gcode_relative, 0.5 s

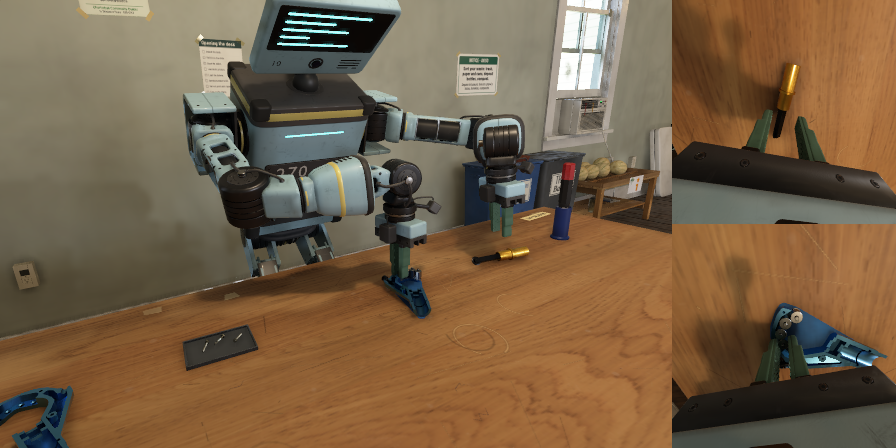R 492 37 791, 0 1 -100, 99 11 0, 13. L 527 312 844, 3 9 -100, 96 -29 0, 33. Base. Camera 1115 -438 1143, -85 44 -29, 47 88 -5

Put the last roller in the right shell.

T1 G91 G1 X0.0 Y0.2 Z-0.5 A0.0 B0.0 C0.0 S28.1
